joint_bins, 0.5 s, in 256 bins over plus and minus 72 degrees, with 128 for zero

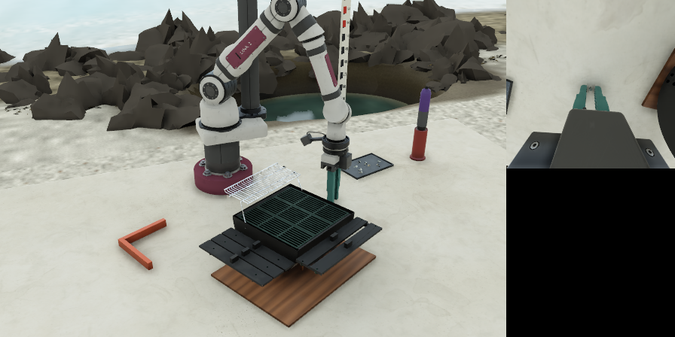R joints -48 36 122 -7 25 4, 222 245 22, 0 0 -100, 62 -79 1, 14. Camera 1349 -300 773, -85 24 -47, 29 96 -3

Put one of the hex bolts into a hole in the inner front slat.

129 128 128 130 129 125 35
